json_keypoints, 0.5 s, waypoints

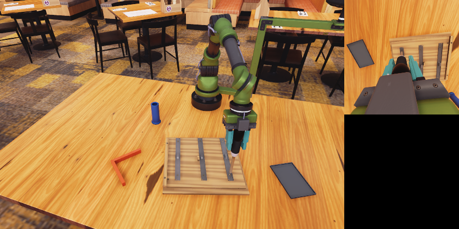R 486 187 180, 21 6 -98, 36 -93 2, 39. Camera 1059 164 720, -75 -26 -60, -31 95 -2
{"arm": {"points": [460.9, 180.3, 297.4, 475.6, 214.8, 179.7, 496.6, 160.0, 180.9]}}

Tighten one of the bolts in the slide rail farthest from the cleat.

{"arm": {"points": [428.9, 180.0, 294.6, 455.0, 210.6, 178.9, 478.1, 167.4, 183.1]}}
